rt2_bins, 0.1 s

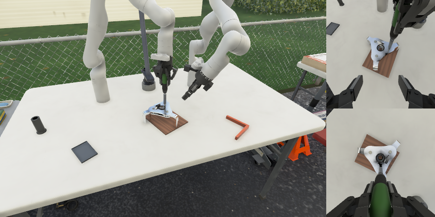R 348 11 222, 1 -1 -100, -64 -77 0, 30. L 488 85 214, -38 -39 -84, -71 70 0, 76. Camera 1204 -267 679, -78 24 -58, 30 95 0

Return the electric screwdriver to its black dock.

0 128 127 133 128 128 128 216 128 128 128 128 128 128 30
